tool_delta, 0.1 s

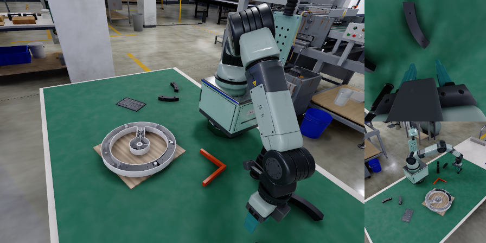R 237 519 280, 0 100 0, -83 0 -56, 50. Camera 616, 4 58 81, 100 -6 0

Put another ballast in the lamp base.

R547494508500500486500
